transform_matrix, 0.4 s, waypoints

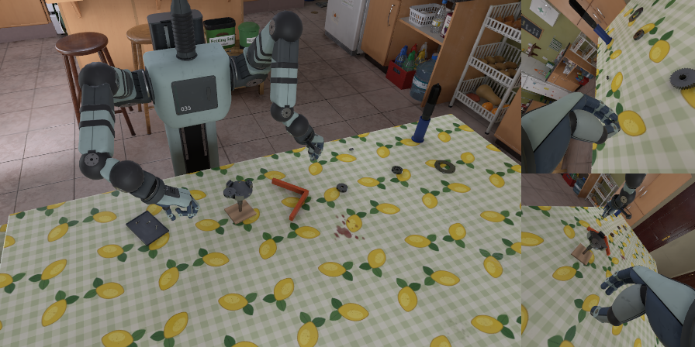R 549 -141 155, -1 0 -100, 3 100 0, 30, tips 12 18 105, 20 61 106, 5 61 105, -8 34 56. L 356 343 62, 0 -1 -100, 45 -89 0, 1, tips 13 -34 103, 19 -49 105, 5 -46 104, -8 -36 47. Base. Camera 1210 -169 882, -69 26 -68, 34 94 1
right matrix: -0.999 0.033 -0.007 0.549 0.033 0.999 -0.001 -0.141 0.007 -0.001 -1.000 0.155; gripper: 0.030; thumb: 0.012 0.018 0.105; index: 0.020 0.061 0.106; middle: 0.005 0.061 0.105; ring: -0.008 0.034 0.056
left matrix: 0.893 0.451 -0.004 0.356 0.451 -0.893 -0.006 0.343 -0.006 0.003 -1.000 0.062; gripper: 0.001; thumb: 0.013 -0.034 0.103; index: 0.019 -0.049 0.105; middle: 0.005 -0.046 0.104; ring: -0.008 -0.036 0.047
base: 0.000 0.000 0.000

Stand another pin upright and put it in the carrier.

right matrix: -0.999 0.033 -0.008 0.549 0.033 0.999 0.000 -0.141 0.008 0.000 -1.000 0.155; thumb: 0.012 0.018 0.104; middle: 0.005 0.060 0.106
left matrix: 1.000 0.030 -0.003 0.387 0.030 -1.000 -0.003 0.277 -0.003 0.003 -1.000 0.086; gripper: 0.000; thumb: 0.015 -0.040 0.101; index: 0.018 -0.044 0.103
